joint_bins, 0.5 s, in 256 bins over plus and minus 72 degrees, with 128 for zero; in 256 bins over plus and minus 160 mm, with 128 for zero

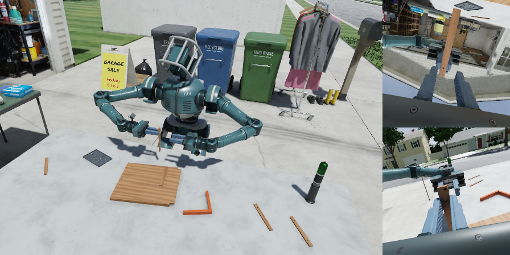R joints 87 51 -97 108 8 34 -105, 438 -9 212, 0 100 0, 100 0 0, 14. L joints 71 59 -80 105 -7 45 -95, 440 80 194, 0 -100 0, 100 0 0, 30. Torso joints 258. Base. Camera 1507 449 930, -83 -21 -51, -27 96 4

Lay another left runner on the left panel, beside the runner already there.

128 128 128 128 128 128 128 0 126 119 128 129 126 119 128 70 128 128 128 128
